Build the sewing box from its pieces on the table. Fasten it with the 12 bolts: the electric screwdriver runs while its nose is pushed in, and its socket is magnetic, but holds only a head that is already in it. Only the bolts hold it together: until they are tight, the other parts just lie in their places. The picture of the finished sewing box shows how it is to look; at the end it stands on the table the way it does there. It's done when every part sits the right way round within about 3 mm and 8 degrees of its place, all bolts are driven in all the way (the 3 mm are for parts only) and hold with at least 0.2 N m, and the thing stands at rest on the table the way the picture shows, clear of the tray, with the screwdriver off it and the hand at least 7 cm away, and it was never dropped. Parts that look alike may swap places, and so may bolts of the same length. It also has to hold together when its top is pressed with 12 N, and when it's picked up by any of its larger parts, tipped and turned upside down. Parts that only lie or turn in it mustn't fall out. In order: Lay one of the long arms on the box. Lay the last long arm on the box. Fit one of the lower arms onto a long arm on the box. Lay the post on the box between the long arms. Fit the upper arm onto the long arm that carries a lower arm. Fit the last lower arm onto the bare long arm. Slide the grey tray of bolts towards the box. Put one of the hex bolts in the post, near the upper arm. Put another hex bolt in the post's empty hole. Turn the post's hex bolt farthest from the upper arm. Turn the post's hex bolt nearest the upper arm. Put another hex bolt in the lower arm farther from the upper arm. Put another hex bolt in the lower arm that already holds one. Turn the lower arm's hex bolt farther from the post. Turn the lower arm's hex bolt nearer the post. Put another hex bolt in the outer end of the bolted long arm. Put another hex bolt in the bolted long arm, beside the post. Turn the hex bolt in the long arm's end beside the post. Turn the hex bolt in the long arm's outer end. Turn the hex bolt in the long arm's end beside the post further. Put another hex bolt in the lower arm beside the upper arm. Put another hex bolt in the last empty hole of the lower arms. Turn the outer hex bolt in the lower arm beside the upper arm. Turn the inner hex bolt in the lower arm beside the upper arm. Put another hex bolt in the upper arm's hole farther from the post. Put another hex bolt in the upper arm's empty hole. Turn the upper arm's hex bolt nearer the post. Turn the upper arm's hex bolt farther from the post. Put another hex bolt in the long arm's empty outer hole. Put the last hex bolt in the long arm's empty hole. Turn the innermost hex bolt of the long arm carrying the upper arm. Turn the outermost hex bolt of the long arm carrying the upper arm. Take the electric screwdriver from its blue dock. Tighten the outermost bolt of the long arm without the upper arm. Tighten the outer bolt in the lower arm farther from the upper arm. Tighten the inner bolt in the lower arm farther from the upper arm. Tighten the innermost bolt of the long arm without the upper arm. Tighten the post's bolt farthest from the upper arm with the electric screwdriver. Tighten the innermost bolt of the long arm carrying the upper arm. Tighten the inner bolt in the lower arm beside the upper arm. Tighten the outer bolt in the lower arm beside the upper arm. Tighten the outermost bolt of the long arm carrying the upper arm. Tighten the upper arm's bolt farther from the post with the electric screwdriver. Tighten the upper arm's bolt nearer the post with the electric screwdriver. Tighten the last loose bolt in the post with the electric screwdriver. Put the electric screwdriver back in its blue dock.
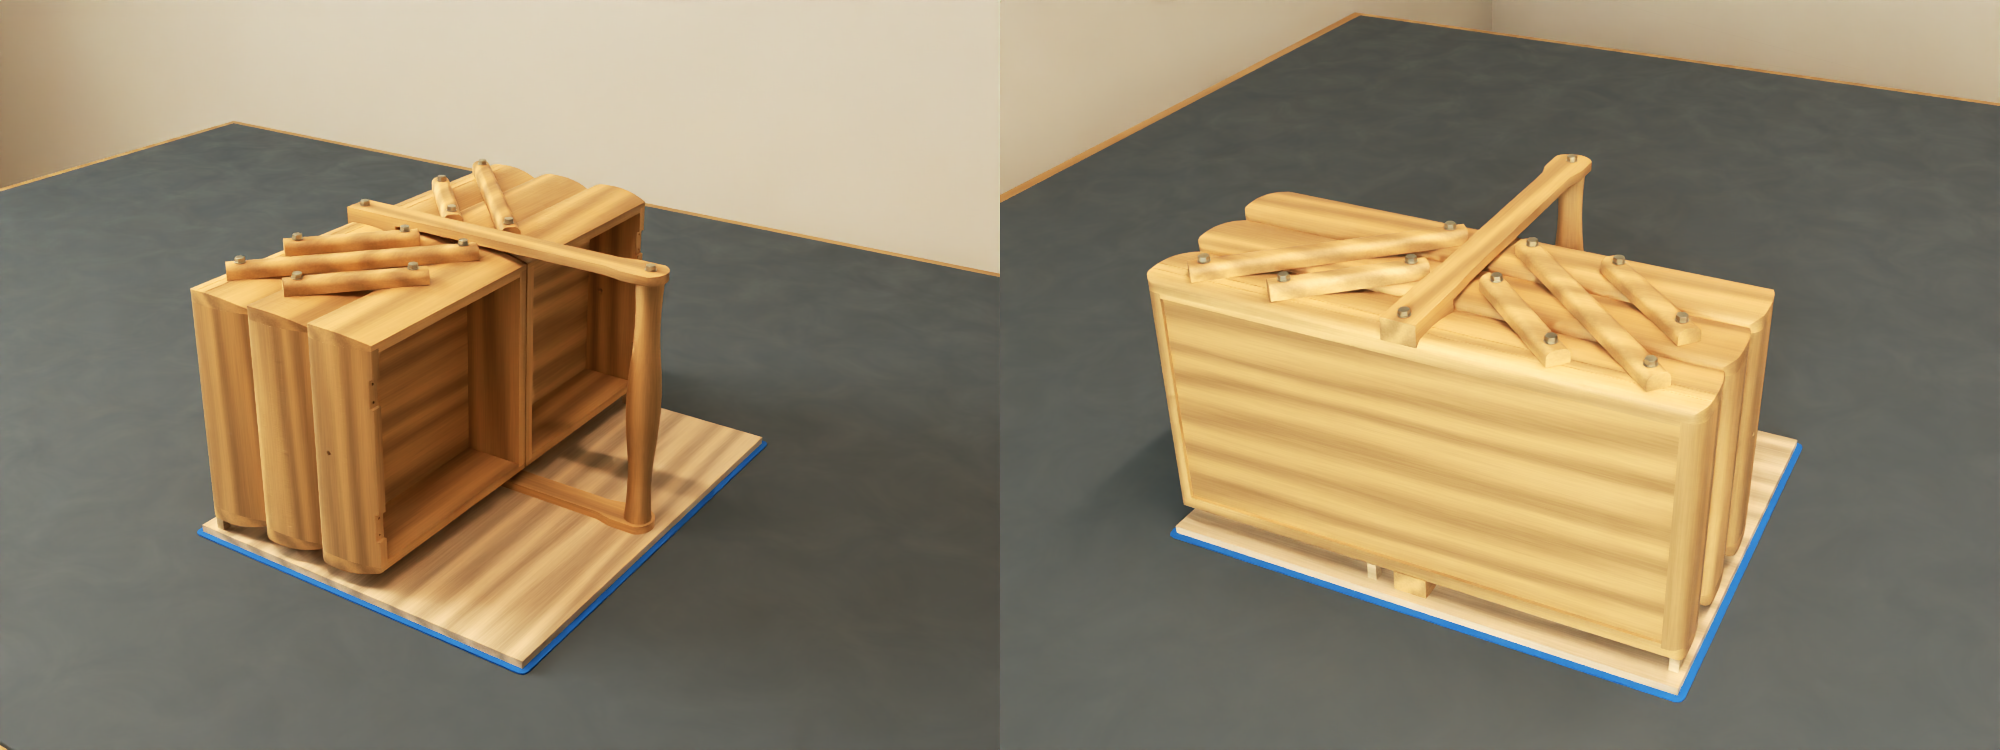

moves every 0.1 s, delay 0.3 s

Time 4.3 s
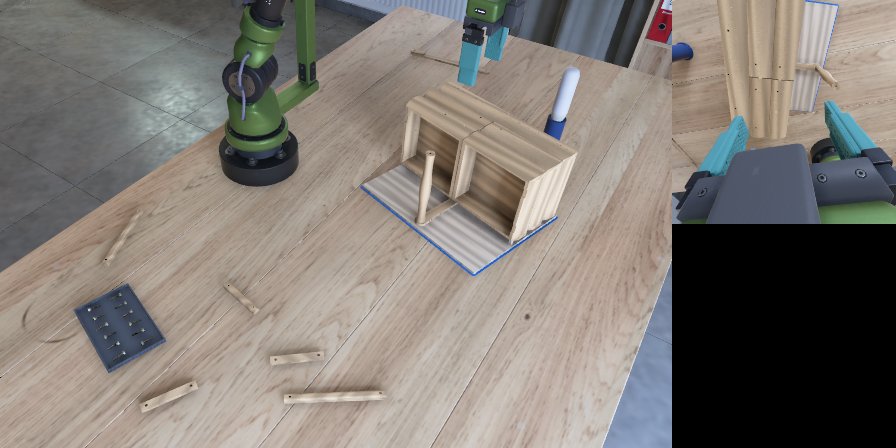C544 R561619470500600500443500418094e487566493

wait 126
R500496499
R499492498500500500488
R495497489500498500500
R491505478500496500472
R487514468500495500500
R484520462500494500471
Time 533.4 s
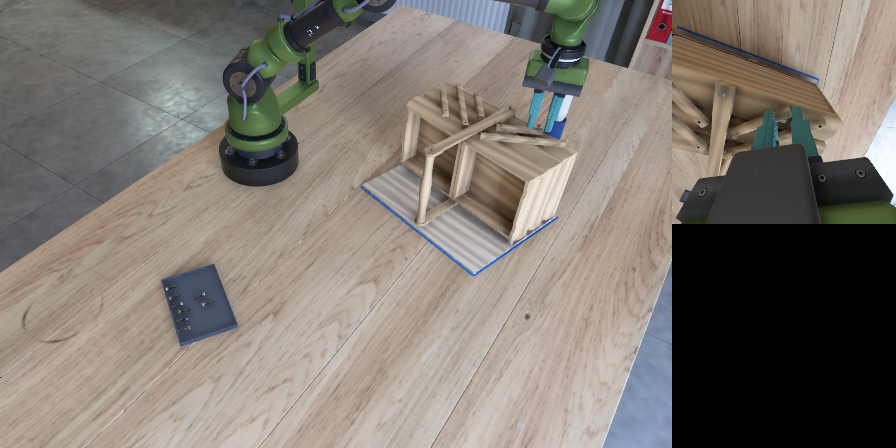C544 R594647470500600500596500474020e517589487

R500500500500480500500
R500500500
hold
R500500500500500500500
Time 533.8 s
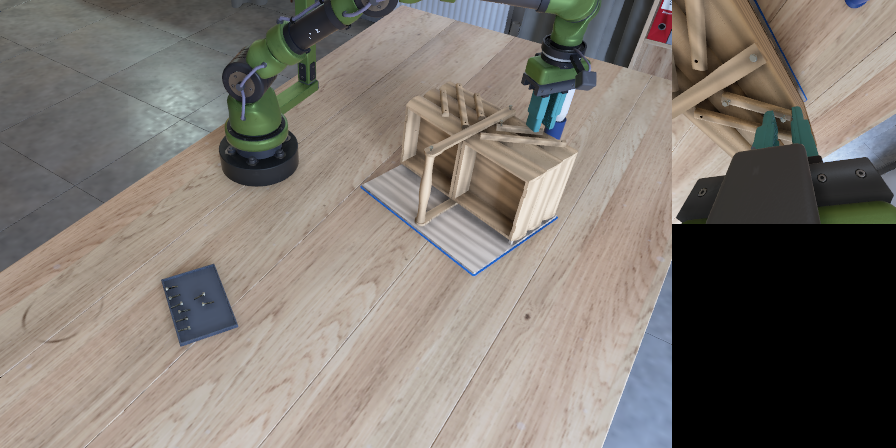C544 R593647470499600500593501537020e517590484

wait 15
R500500500500500500480
hold
hold
hold
hold
hold
R500500501500507500500
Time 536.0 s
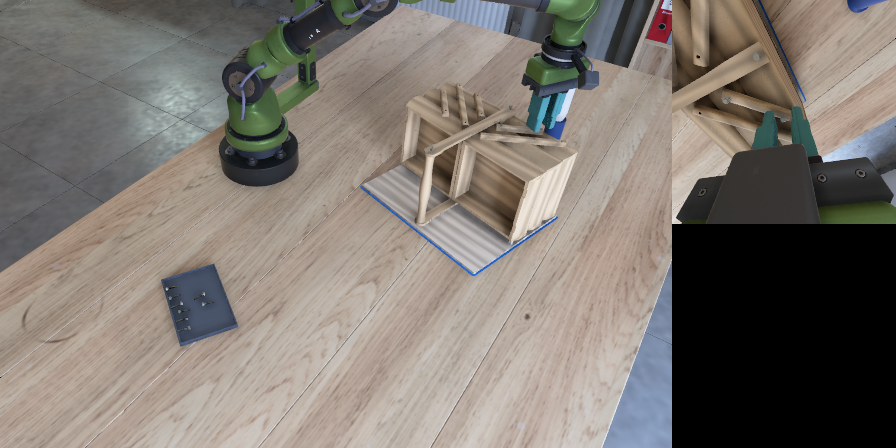C544 R594647470500600500592500539015e517590484

R500501501500527500500
R500501501500545500500
R500501500500553500500
R500501500500555499500
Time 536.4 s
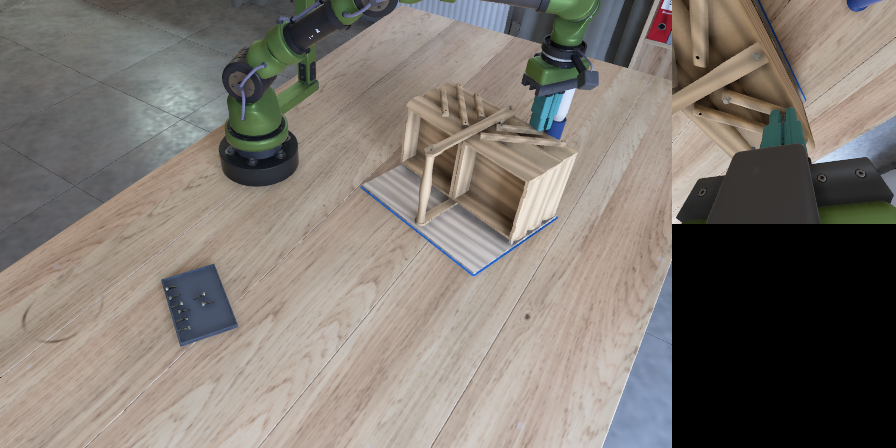C544 R594647470500600500594500535006e517590484

R500501500500556499500
R500502500500556500500
R500502500500555500500
R500502500500555500500
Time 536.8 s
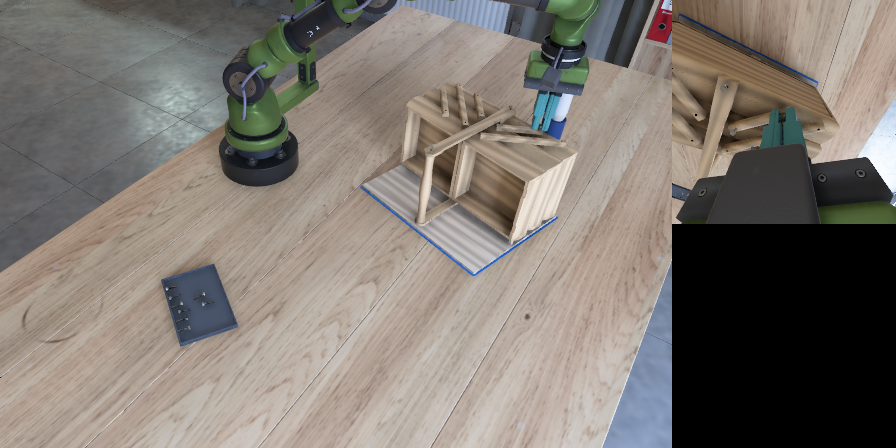C544 R594647470500600500593500464006e517589487

R500501500500555500500
R499501500501556500500
R500501500500556500500e503502510
R500500500500555500500
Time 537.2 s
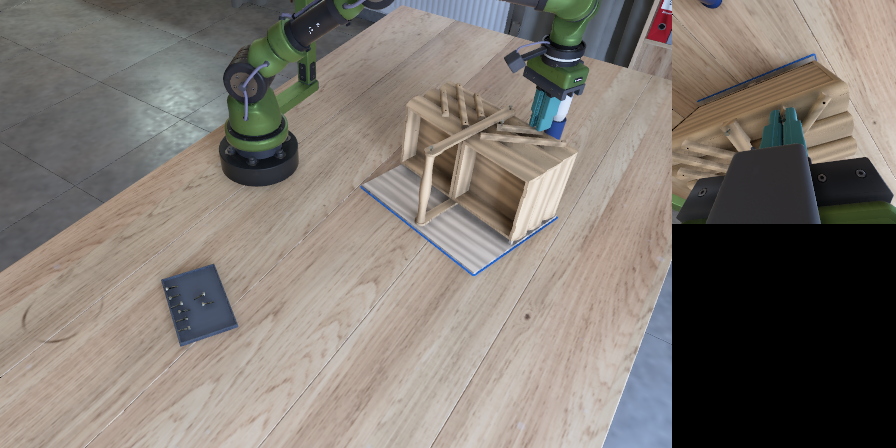C544 R594647470500600500538500407006e518589489

R500500500500555500500
R500499500500555500500
R500499500500555500500
R500499500500555500500
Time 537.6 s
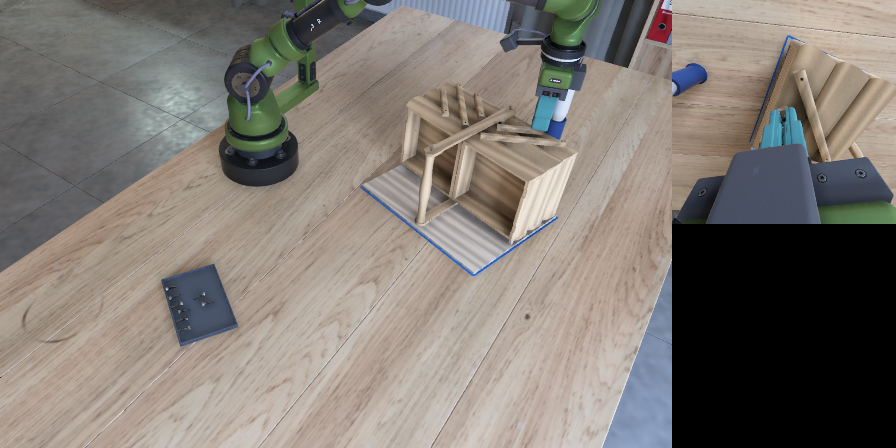C544 R594647470500600500458500409006e519590493

R500499500500555500500
R499499500500549500500
R499499500500528500500
R500499500500509500500
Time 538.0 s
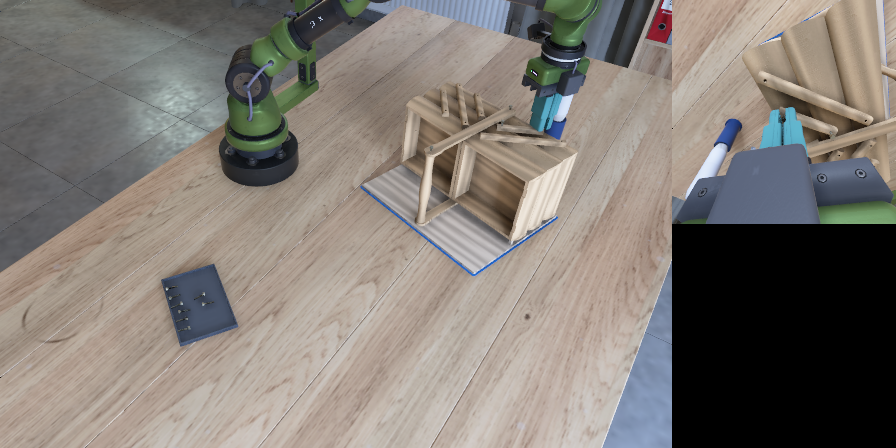C544 R594647470500600500405500468006e520591496

R500499500
hold
hold
hold
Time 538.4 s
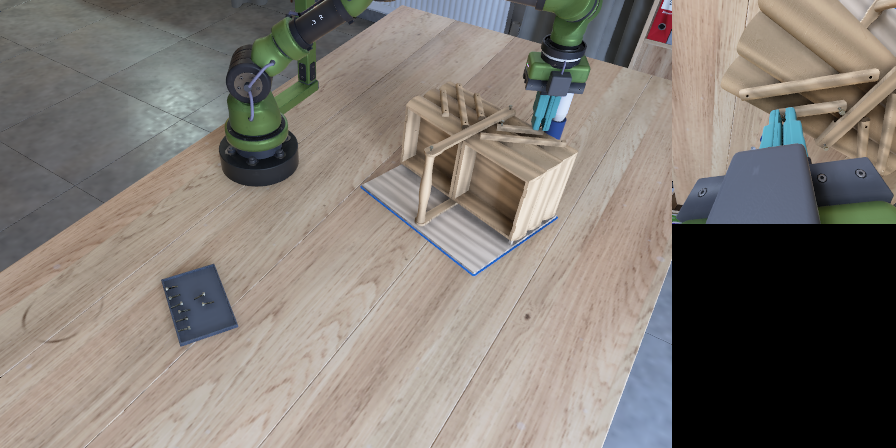C544 R594647470500600500401500513006e521591497

hold
R500499500500500500515
R500499500500500500514
hold
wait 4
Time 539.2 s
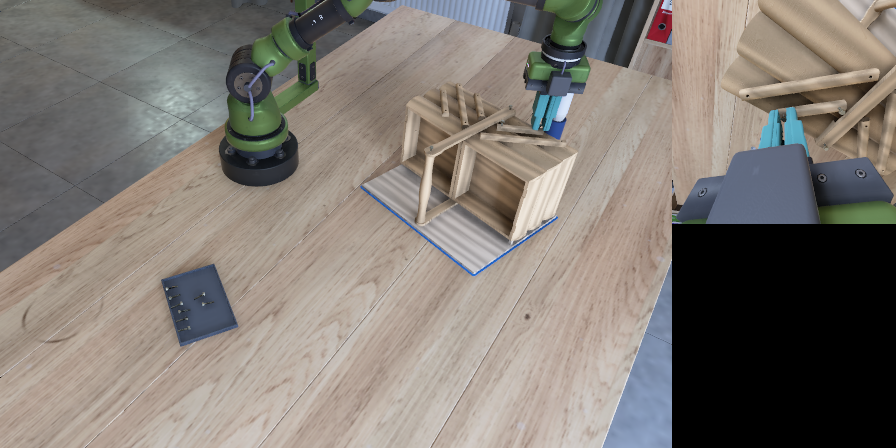C544 R594647470500600500401500513015e521591497

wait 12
R500499500
R500495500
R499491500500498500500
R495491501500493500500
R491493502500488500500
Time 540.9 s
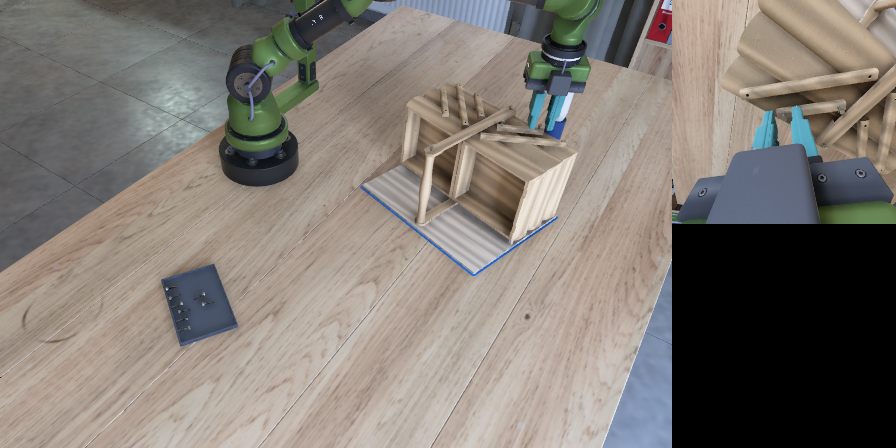C544 R594647470500600500401500513020e521591497

R488496503500484500500
R486498502500481500500
R485499502500481500500
R485499502500481500500
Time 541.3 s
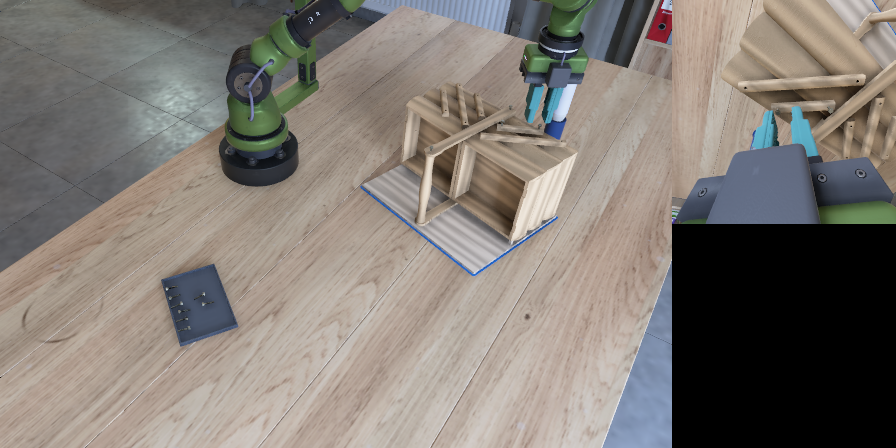C544 R591643471500600500400500500020e519589498

R486500503500481501500
R486500503500481501500
R486499502500481500500
R486500502500482500500
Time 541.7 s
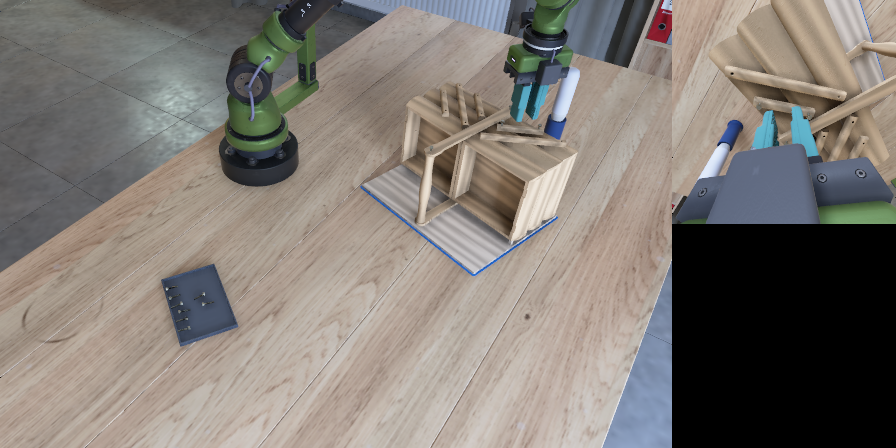C544 R585643472500600500404500472020e512582499

R488504501500484500500
R491508501500488500500e495496503
R496510500500494500500
R499509500500491500500
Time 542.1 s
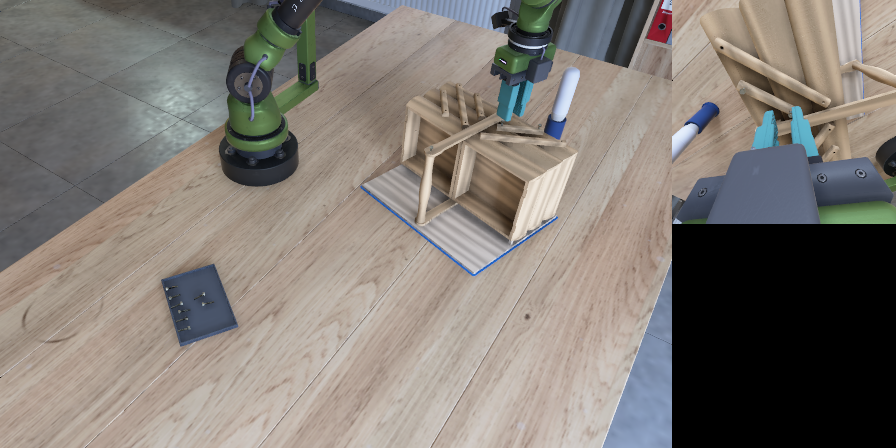C544 R579643473500600500415500447020e506577499

R500505499500473501500
R500502499500455501500
R500501500500447500500
R500500500500446500500
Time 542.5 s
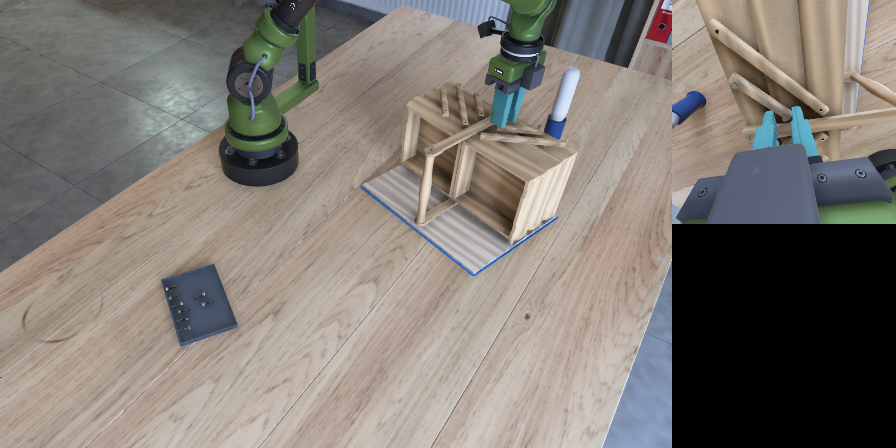C544 R577647473500600500426500433020e505576499

R500500500500446500500
R500500500500445500500
R500500500500445500500
R500499500500446500500
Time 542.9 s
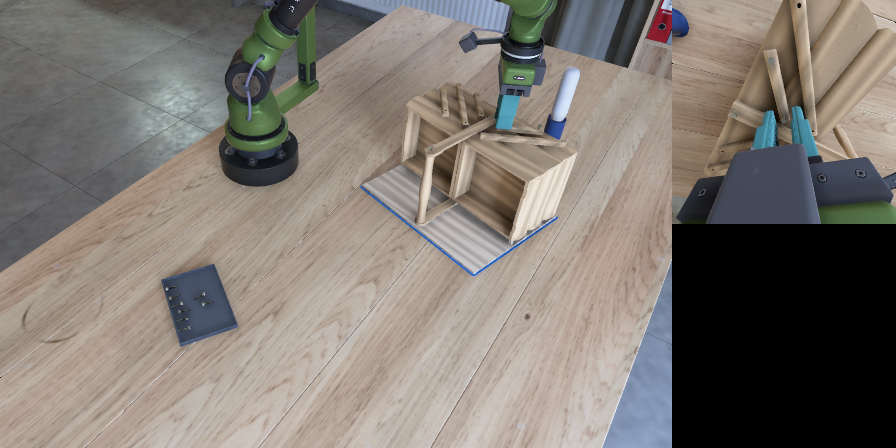C544 R577647473500600500493500400020e504575496

R500499499500446500500
R500500499500445500500
R500500500500445500500
R500500500499445500500
